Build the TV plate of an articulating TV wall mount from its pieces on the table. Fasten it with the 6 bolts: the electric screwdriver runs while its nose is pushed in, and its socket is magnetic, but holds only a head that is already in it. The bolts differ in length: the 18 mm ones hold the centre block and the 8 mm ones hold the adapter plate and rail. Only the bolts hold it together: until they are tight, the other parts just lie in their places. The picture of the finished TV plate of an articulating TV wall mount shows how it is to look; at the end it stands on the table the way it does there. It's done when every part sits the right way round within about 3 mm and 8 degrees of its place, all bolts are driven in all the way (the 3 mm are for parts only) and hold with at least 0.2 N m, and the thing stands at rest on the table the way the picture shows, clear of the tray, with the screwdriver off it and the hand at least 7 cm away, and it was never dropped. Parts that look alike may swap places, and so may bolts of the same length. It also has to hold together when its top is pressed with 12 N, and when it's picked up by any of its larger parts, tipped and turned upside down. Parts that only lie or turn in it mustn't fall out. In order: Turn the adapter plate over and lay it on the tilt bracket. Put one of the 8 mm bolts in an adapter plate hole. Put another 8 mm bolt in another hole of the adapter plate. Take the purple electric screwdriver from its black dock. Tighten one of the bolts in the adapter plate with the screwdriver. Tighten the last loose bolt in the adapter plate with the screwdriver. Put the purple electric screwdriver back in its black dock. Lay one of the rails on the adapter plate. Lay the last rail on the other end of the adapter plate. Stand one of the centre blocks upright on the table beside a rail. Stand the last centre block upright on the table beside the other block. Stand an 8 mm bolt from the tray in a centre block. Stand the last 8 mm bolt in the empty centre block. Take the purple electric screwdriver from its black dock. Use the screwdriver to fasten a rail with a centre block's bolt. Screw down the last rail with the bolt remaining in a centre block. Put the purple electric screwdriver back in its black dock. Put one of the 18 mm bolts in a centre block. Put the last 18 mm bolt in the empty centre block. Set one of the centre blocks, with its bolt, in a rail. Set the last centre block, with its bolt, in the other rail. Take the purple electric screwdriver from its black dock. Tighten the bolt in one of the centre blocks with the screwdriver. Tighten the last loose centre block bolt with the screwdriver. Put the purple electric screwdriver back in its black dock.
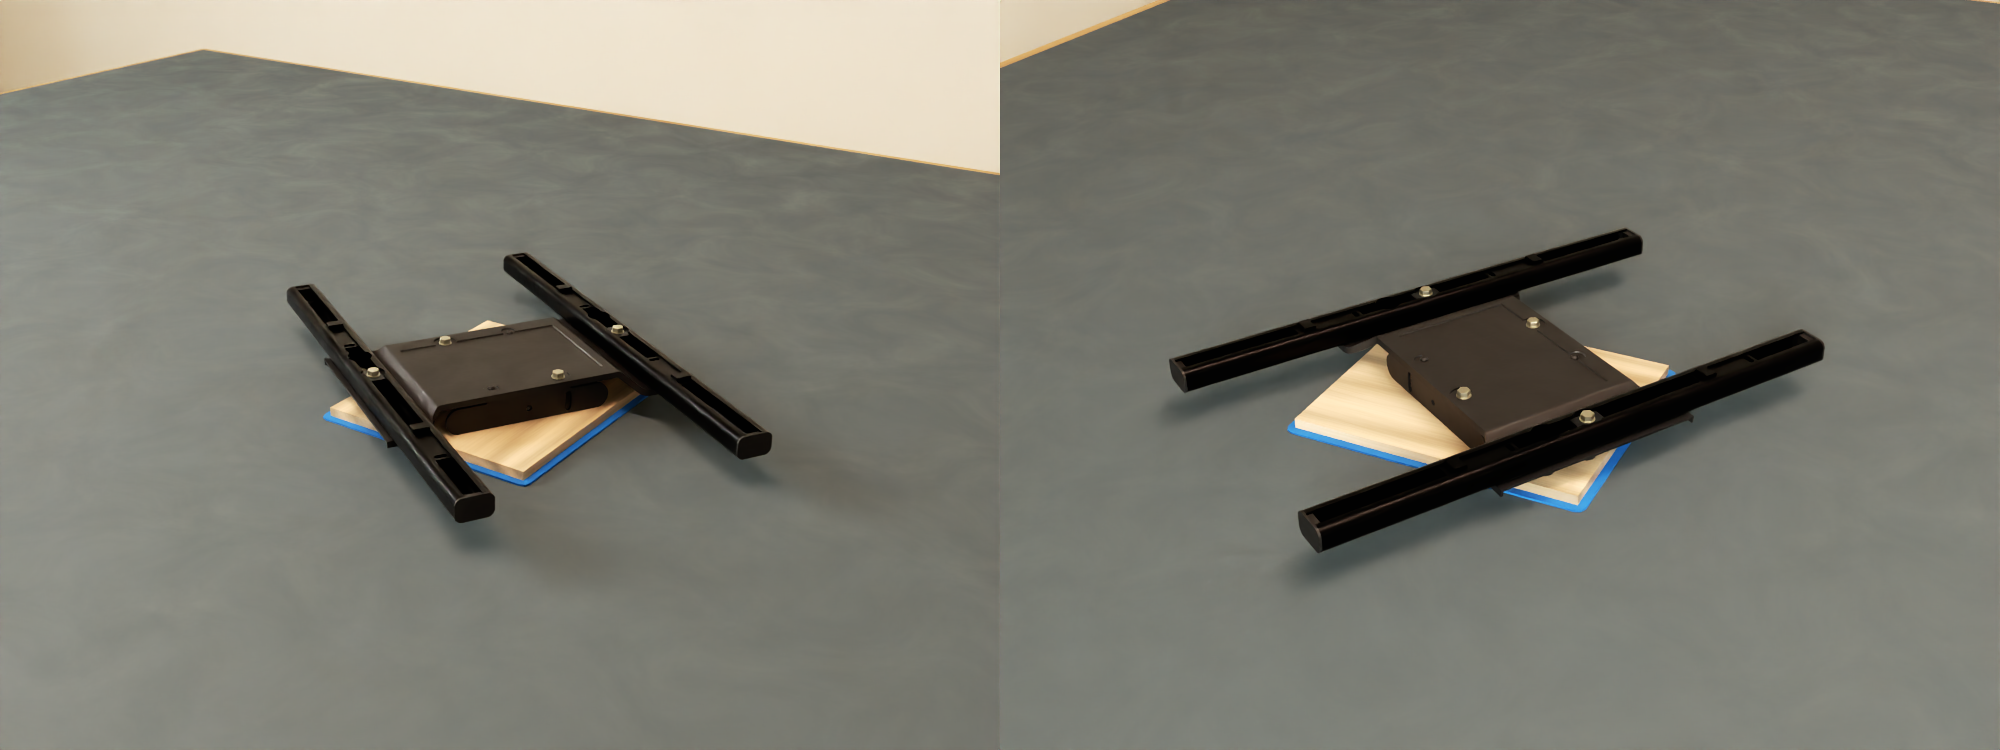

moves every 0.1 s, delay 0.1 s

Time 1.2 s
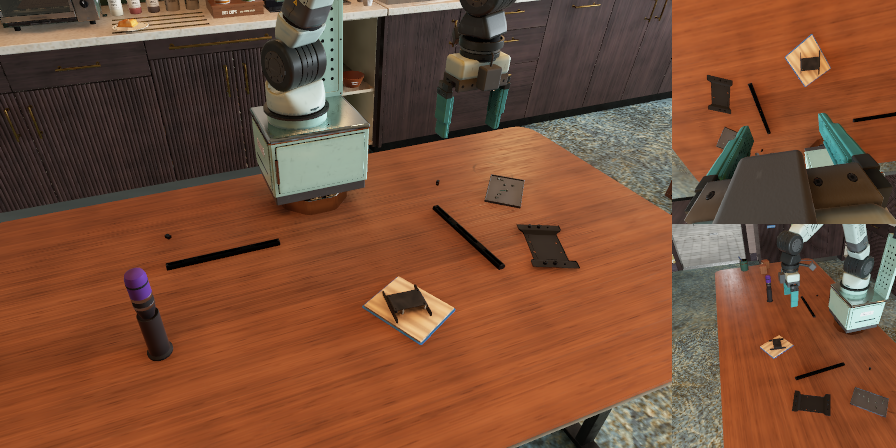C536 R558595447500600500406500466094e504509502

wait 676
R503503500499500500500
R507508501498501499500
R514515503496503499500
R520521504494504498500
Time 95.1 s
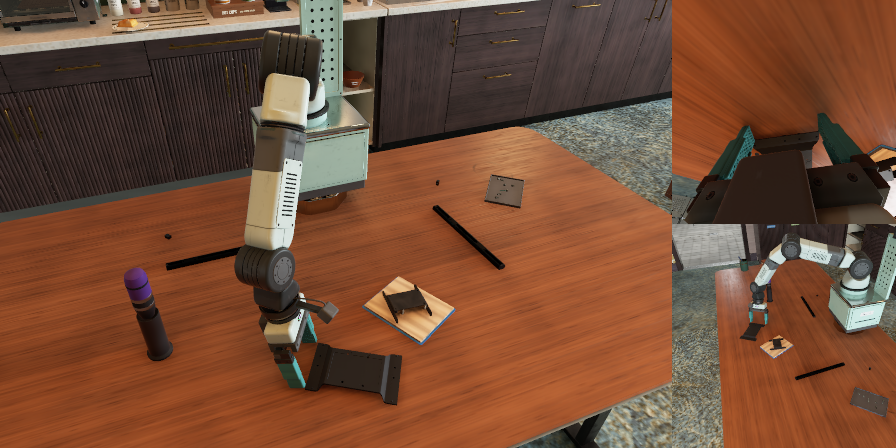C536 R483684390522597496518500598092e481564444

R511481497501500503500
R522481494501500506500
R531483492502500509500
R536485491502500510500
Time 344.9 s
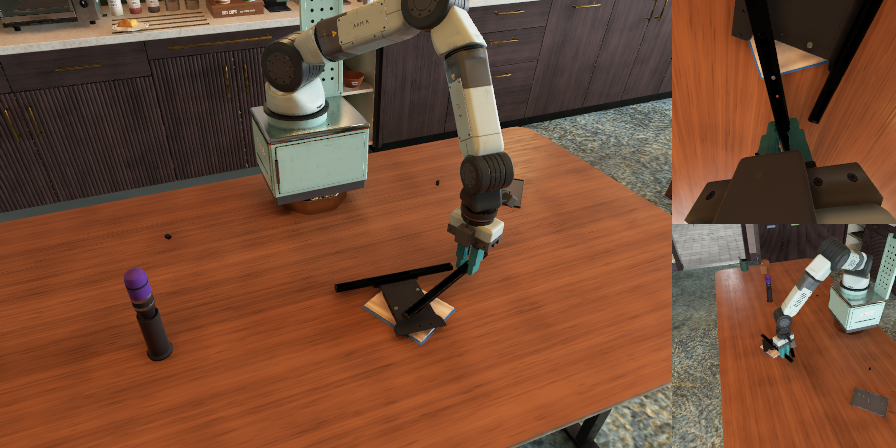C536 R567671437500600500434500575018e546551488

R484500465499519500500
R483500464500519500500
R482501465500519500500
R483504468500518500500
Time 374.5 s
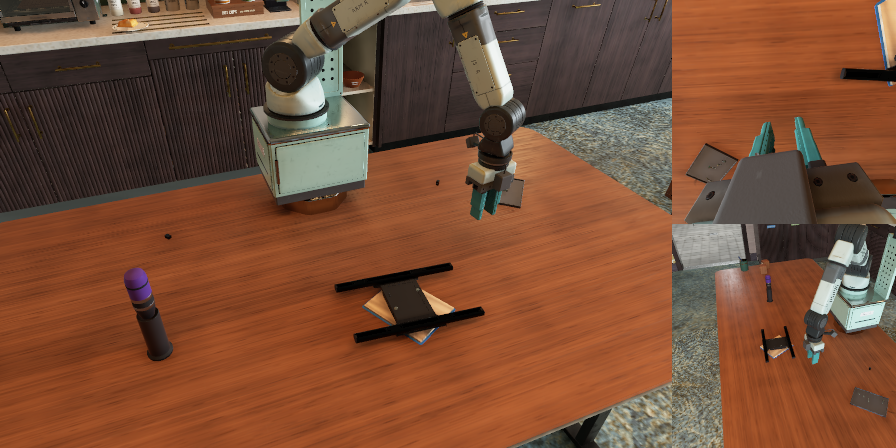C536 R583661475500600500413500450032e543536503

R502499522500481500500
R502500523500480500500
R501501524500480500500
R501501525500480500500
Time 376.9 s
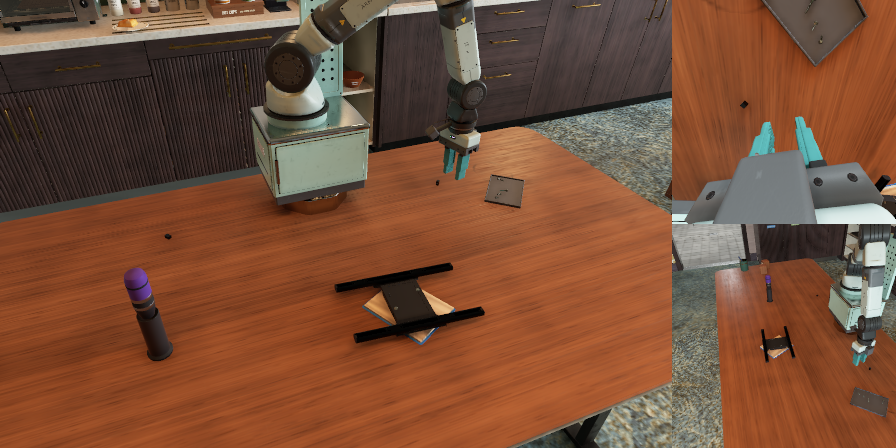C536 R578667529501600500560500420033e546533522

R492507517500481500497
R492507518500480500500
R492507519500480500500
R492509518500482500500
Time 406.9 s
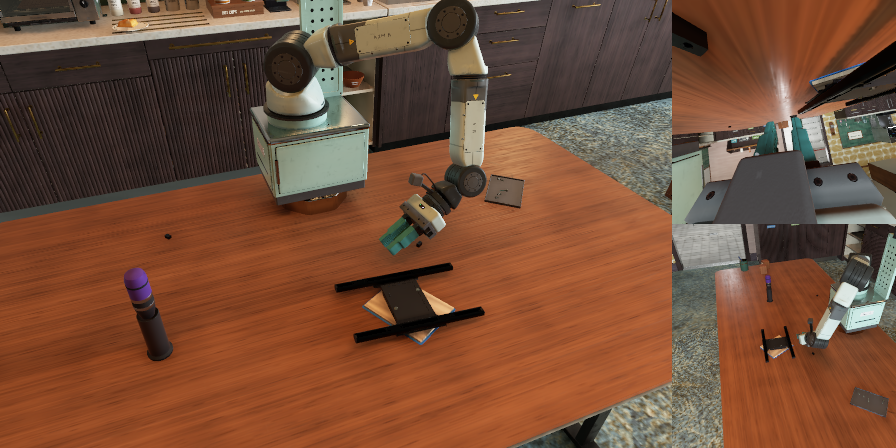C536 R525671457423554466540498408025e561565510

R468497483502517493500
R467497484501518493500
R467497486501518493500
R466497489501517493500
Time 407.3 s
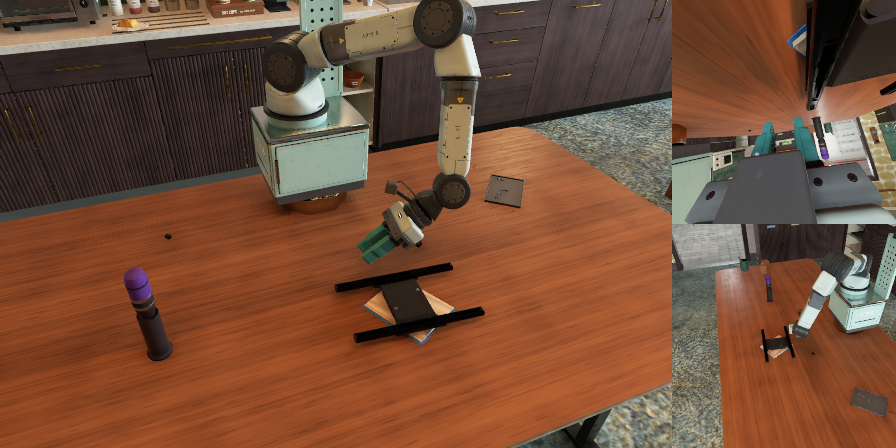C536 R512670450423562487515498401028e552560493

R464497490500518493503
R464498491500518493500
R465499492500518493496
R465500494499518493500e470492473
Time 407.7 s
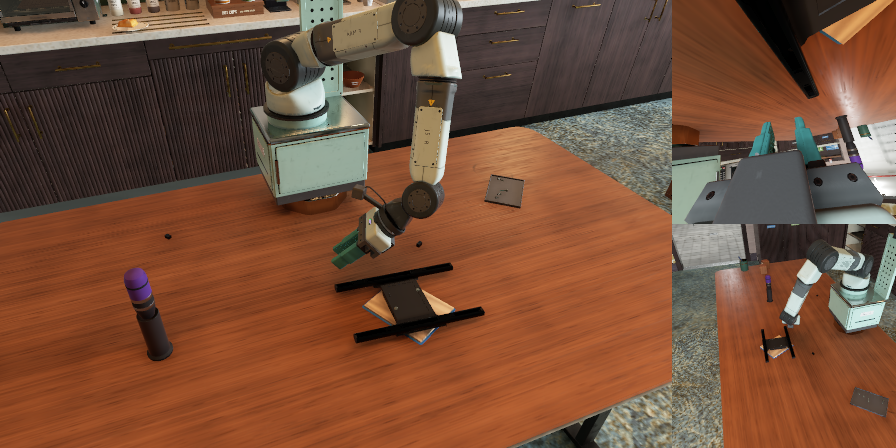C536 R497669446429570507489499401031e541555478

R466501495498517494500
R466501496498517494500
R465501498498518493500
R464501499497518493500
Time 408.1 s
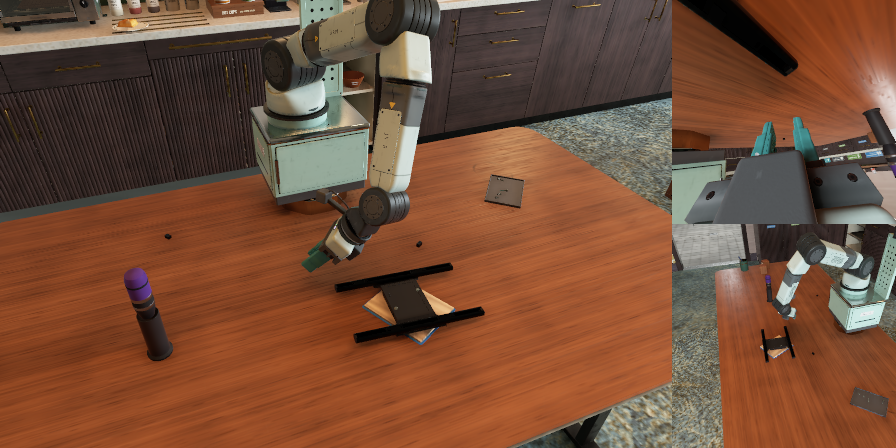C536 R482669444439576522465499406027e528552467

R465501501497517494500
R464501503496518494504
R464500504496518494500
R465500504496518494500
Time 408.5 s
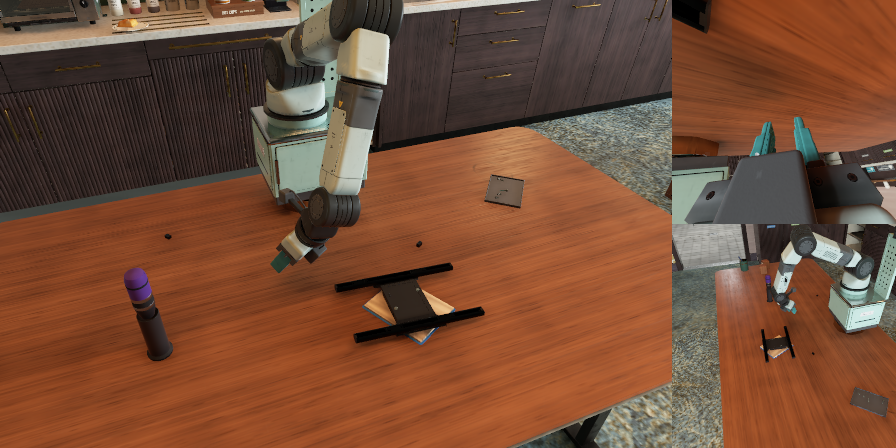C536 R468670444453583532442498419032e512548459

R466501505495518495500
R468501506495518495500
R468500508495517496500
R465500509494518496500
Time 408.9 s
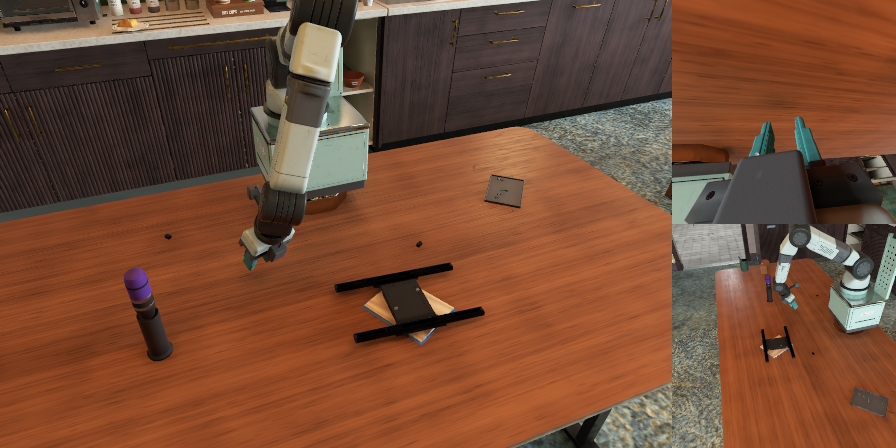C536 R454670446469588536423499436031e494545454

R466501510494518496503
R466502511494518496500
R467502514494517497500
R469501516494517498497
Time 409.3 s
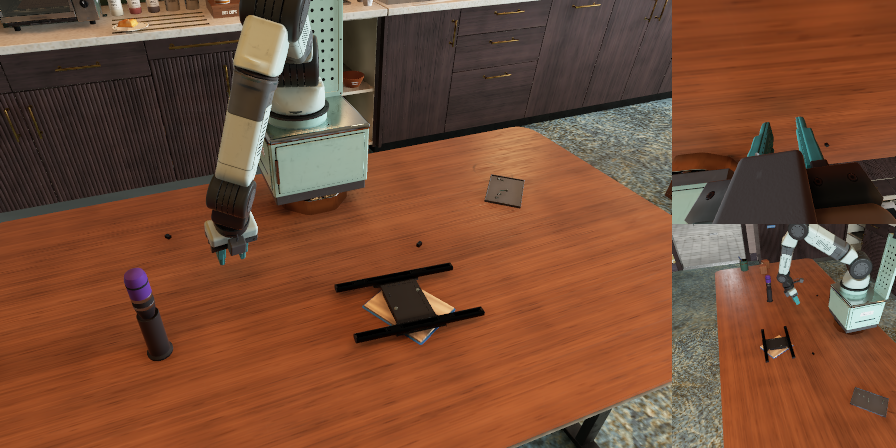C536 R440671451483592535409499458035e476542453

R469501517493518498500
R471501518493518498500
R471501520493517499500
R472502520493517499500
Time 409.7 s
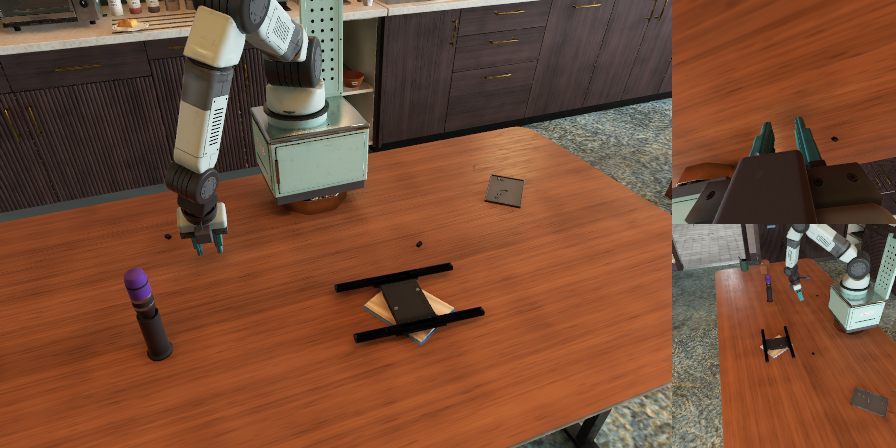C536 R427671458494596529402499483031e458540457

R472502521493518500500
R473502522493518500500
R474501523493518500500
R473501524493518501505
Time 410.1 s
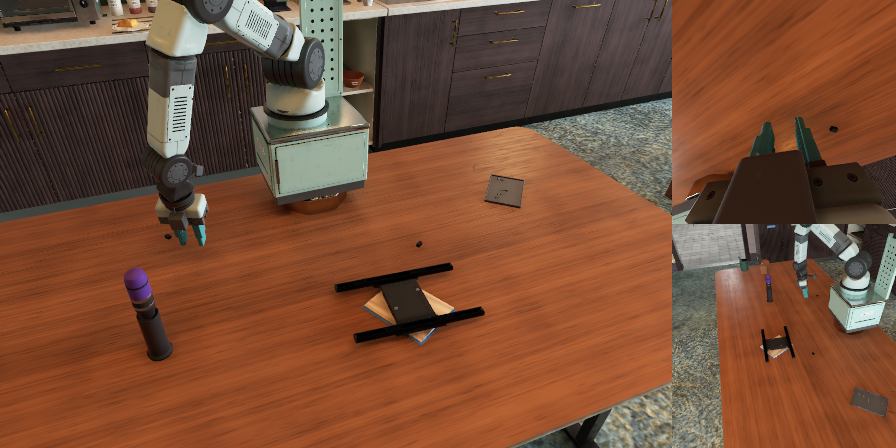C536 R415672467500598520400499508031e442537464

R475501526493518501500
R477502528493517502500
R478502529494518502497
R478502527494517502500
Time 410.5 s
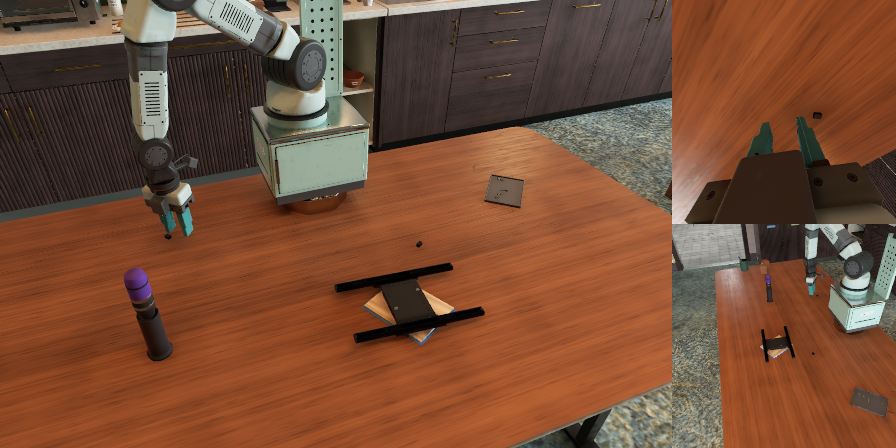C536 R405673478502600509406499533036e426535476

R479504526494516502500
R481507523494515502500
R486510516496511502500
R492513509
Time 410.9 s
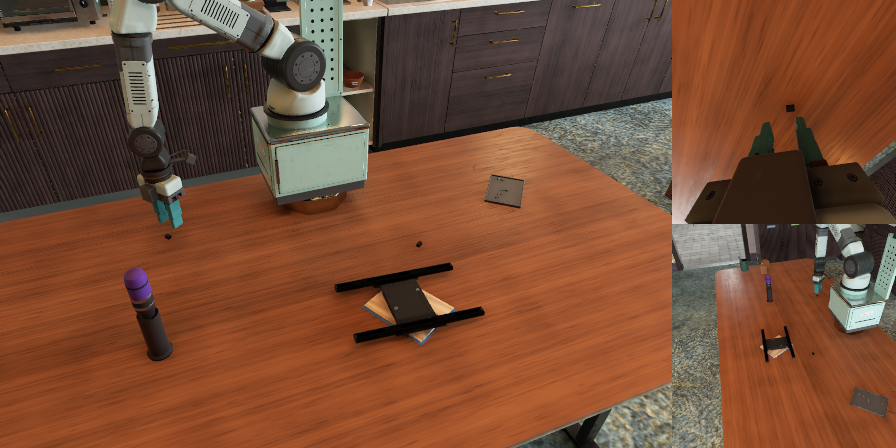C536 R397675488500600501416500554034e413536491

R498511503
hold
R500501500
hold
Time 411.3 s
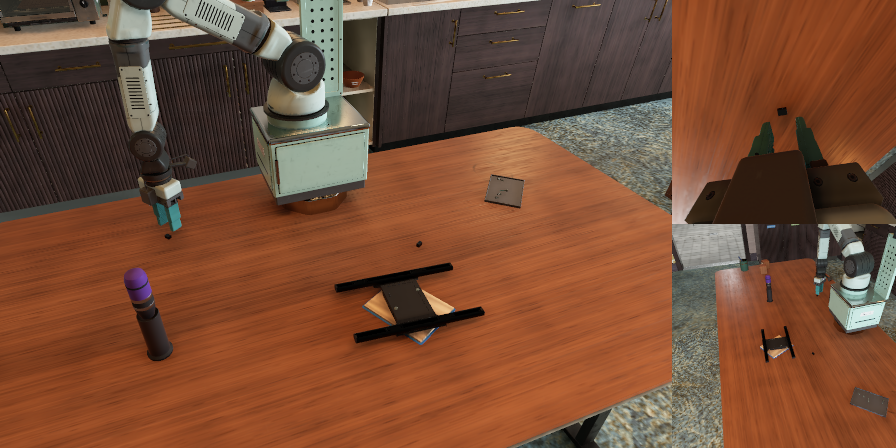C536 R396678489500600500417500555034e409539494

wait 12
R500501500500500500489
R500504500
R500506500500501500500
R500506500
R500506500
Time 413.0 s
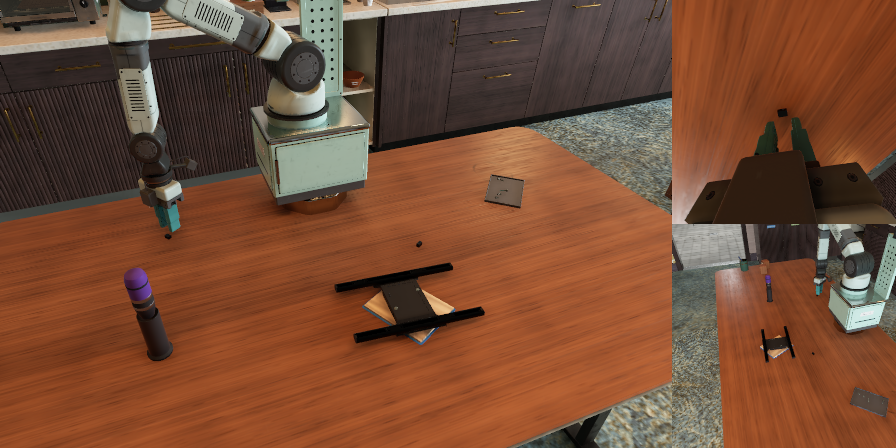C536 R396679489500600500417500556023e408540494

R500506500
R500506500
R500505500
R500505500
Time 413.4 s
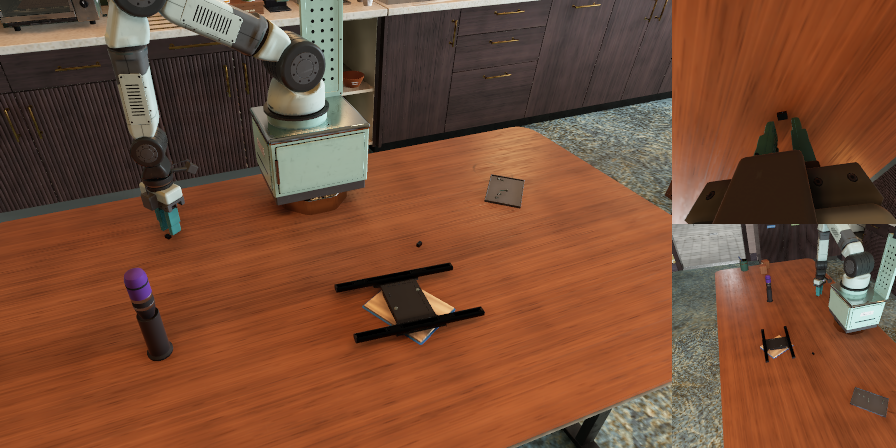C536 R396682489500600500417500556023e407542494

R500506500
R500506500
R500504500
R500502500
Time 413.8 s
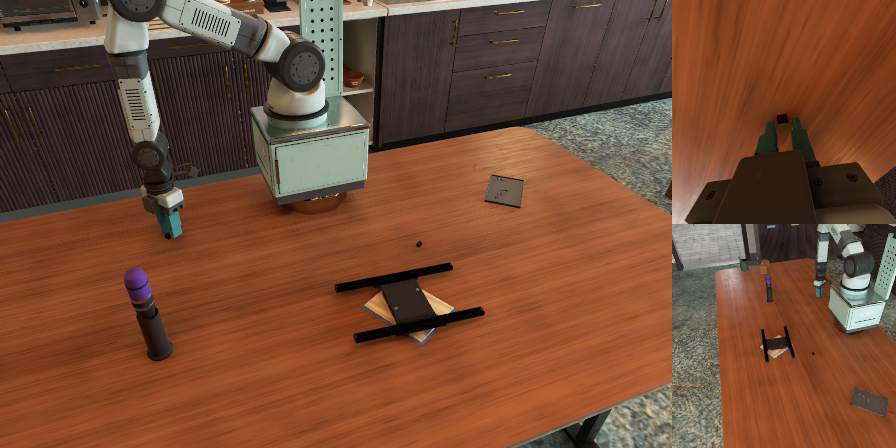C536 R396684489500600500417500556023e405545493

R500502500
R500502500
R500502500
R500502500
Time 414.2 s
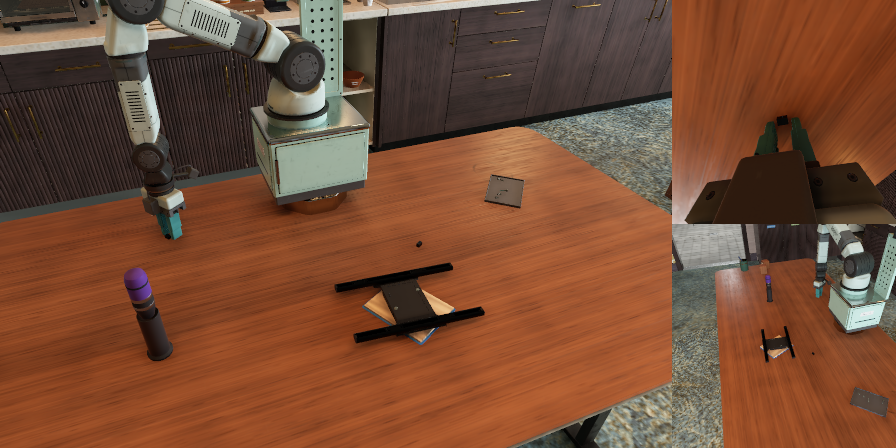C536 R396685489500600500417500556023e405545493

R500503500
R500500500
hold
hold
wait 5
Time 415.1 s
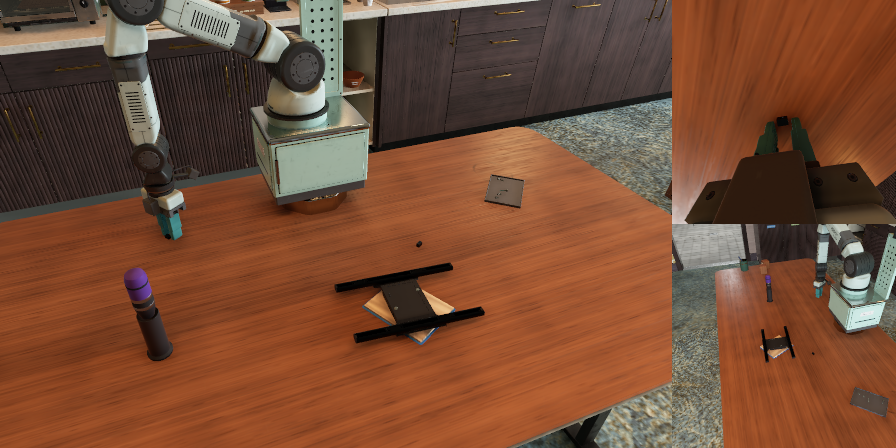C536 R396685489500600500417500556023e405546493

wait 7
R500500500500500500477
hold
hold
hold
hold
hold
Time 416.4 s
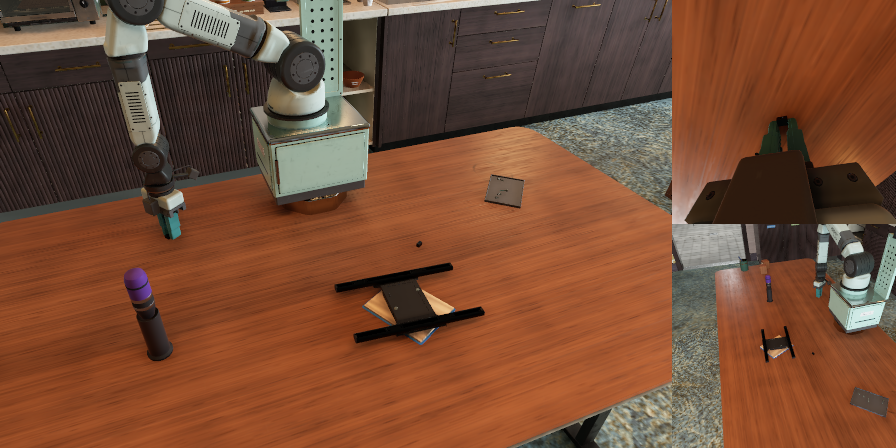C536 R396685489500600500417500556013e405546493

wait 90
R500494500
R501486498
R506482491502496499500
R512482482504491498500
R516483474506486498500
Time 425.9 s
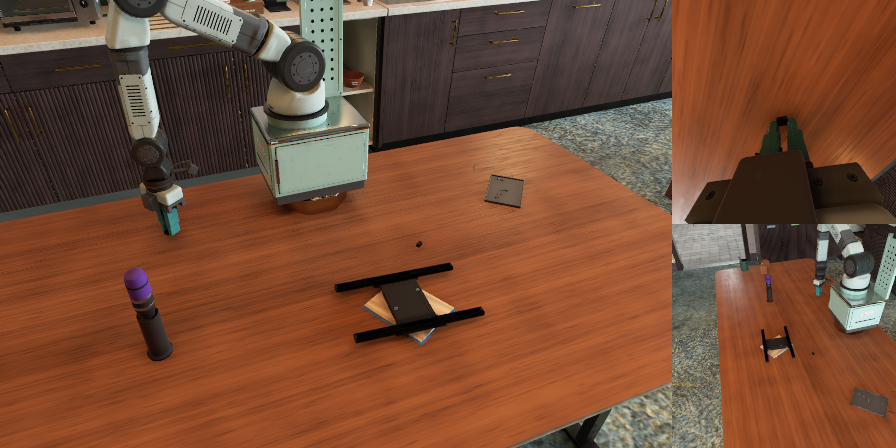C536 R397681488500600501416500554013e408541492

R519483468507483498500
R522484467507482497500
R524484467507482497500
R525485468507482498500
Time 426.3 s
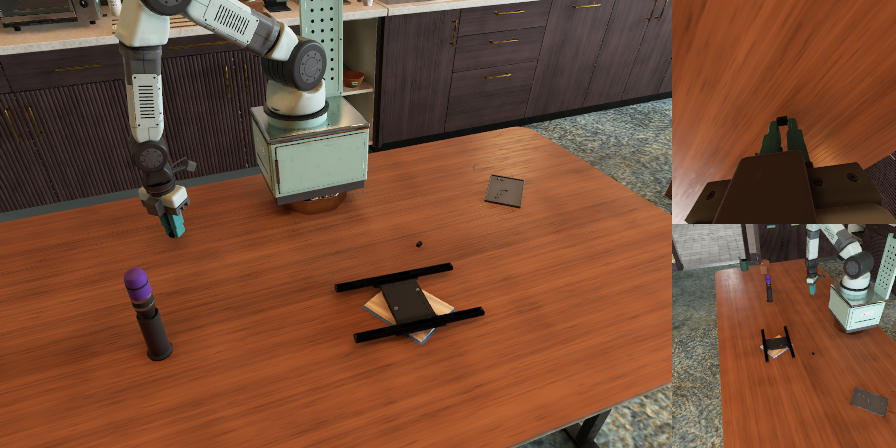C536 R404674476502599510406499534013e425537476

R526485468508482498500
R527486470508482499500
R528487472508482499500
R530488473508482500500
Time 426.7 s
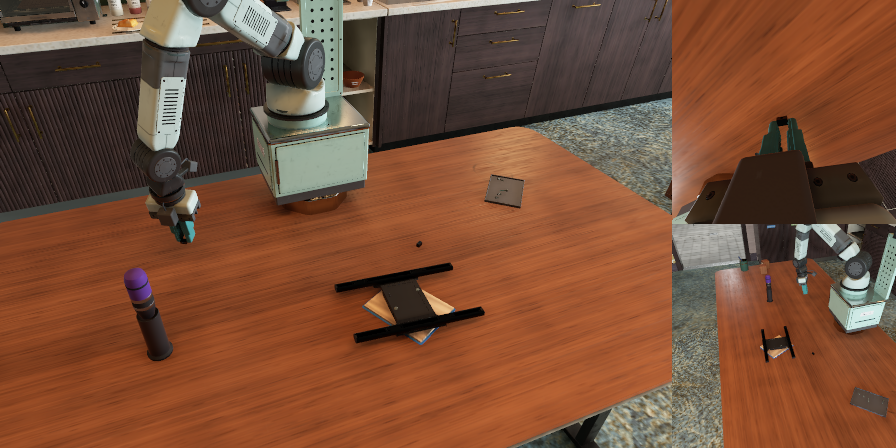C536 R415668463501598521400499509013e443535466

R532489474508482500500
R533490475507482501500
R534491476507482501500
R535492478508482502500
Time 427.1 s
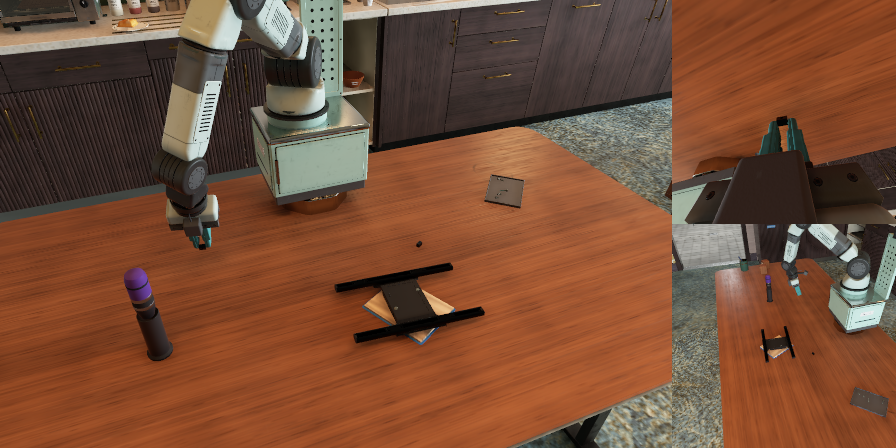C536 R428663452493595531401499483013e460535460

R536493480508482502500
R537495483507482503500
R538496484507482503500
R538498487507482504500
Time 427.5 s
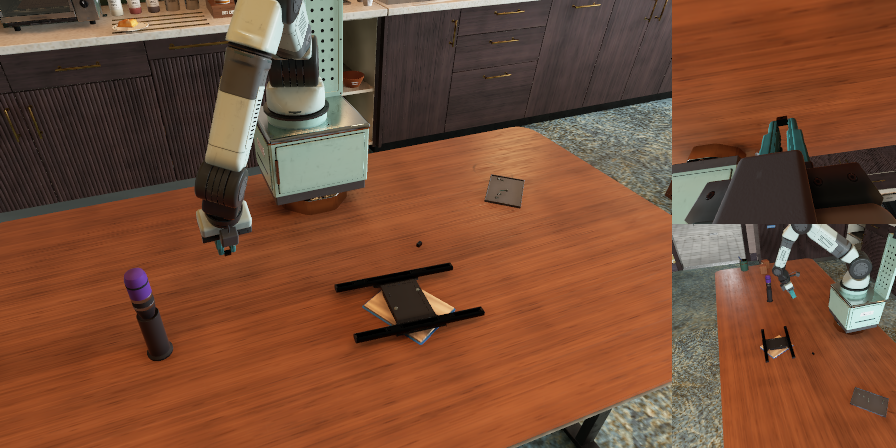C536 R443660444481591538409499458013e476537457

R539499487507482504500
R539500488506482504500
R540500488506483505500
R541499491505483505500e542510506
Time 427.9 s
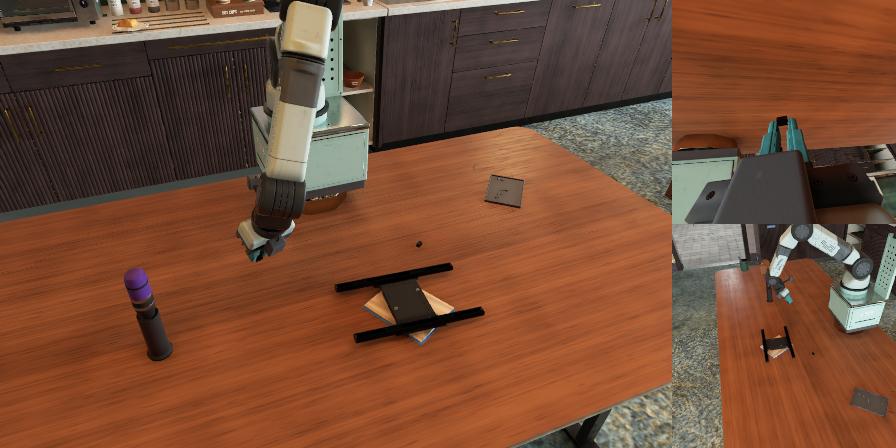C536 R459659439466585540423499436013e492540457

R542498494505482506500
R543498496505482506500
R544499497505482506500
R543500498504482506500
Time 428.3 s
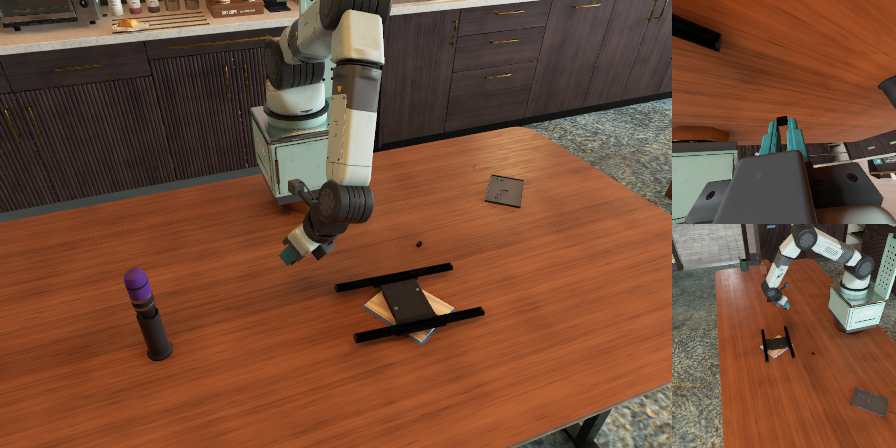C536 R477659436450579535442499419013e509544460

R544502500503482507500
R545503503503482507500
R544503506503482507500
R544504508502482507500
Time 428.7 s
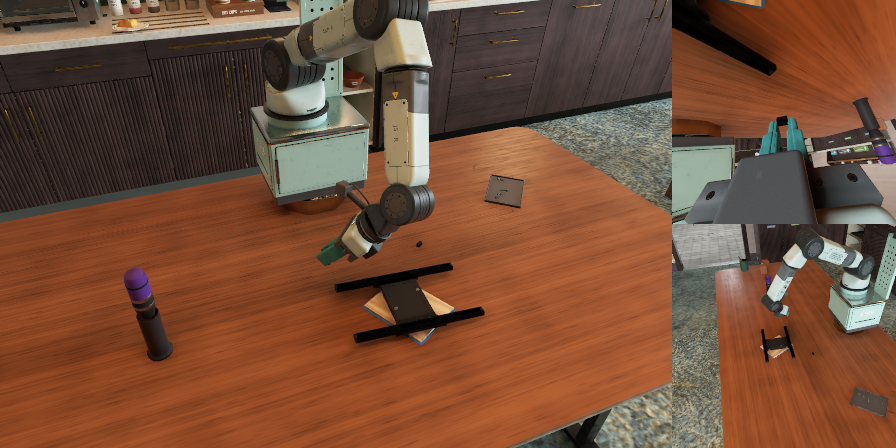C536 R495659436435572524464499407013e524549466

R542505509501483508500
R542507510501482508500
R541508512501482508500
R540508514500482507500
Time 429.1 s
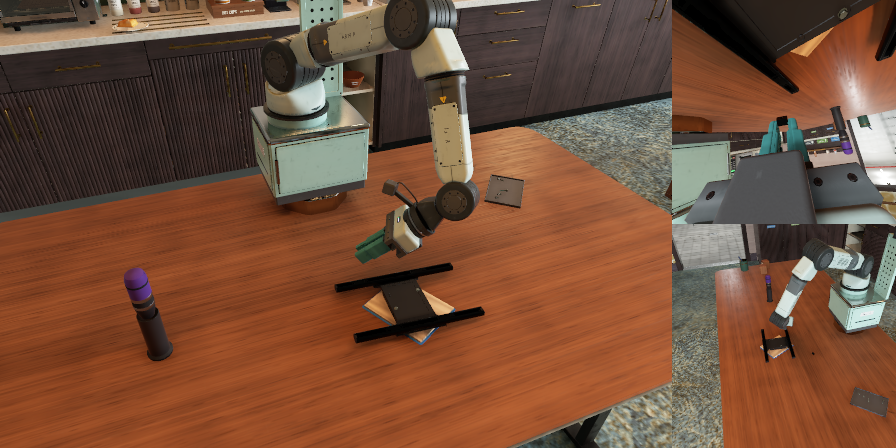C536 R513661440423564507490499401013e539555476

R541509517500482507500
R541511520499482508500
R540512521499482508500
R539513524498482507500
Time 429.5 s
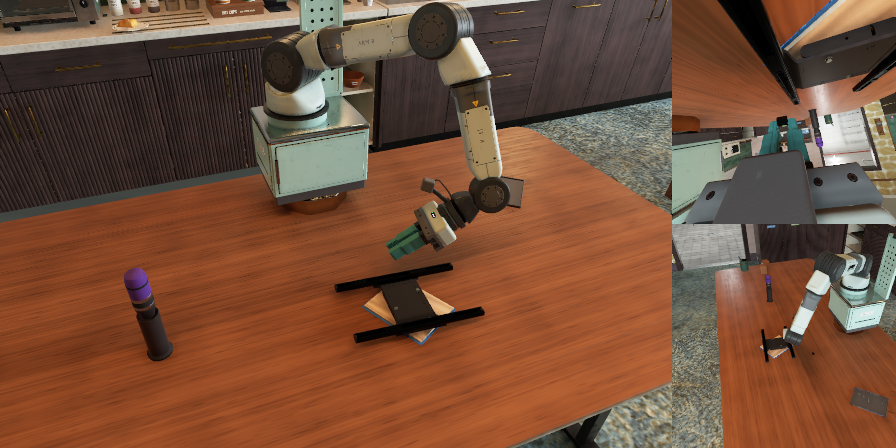C536 R530665446418555486516499401013e551563488

R538513525498482507500
R537513526497482507500
R536515525497483507500
R533517522498485506500
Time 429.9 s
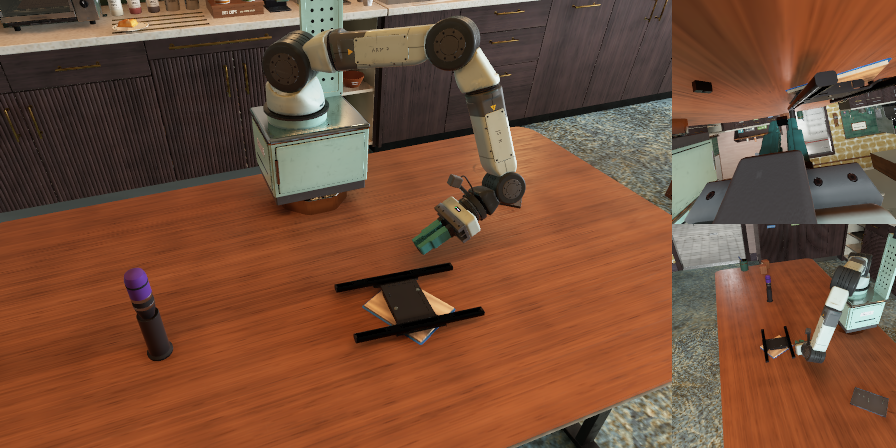C536 R546670457419545463541499409013e561573503

R529518519498487505500
R519517513498492503500
R508515506499496502500
R501510501
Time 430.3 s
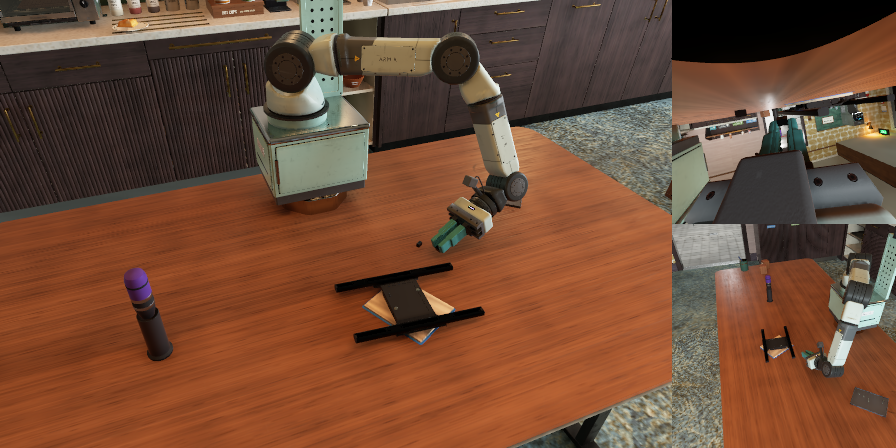C536 R558677465424538448557500418013e565585514

hold
hold
R500500500
hold
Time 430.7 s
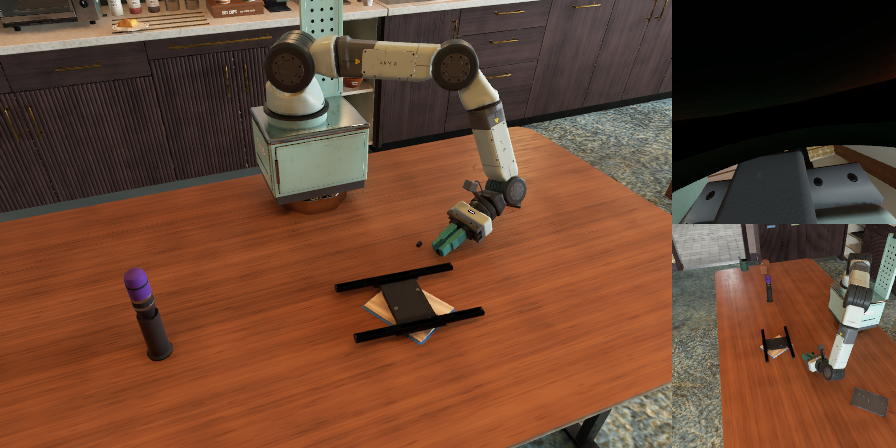C536 R558680465424537447557500418013e565588515

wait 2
R500501500
R500502500
R500503500
R500503500
R500504500
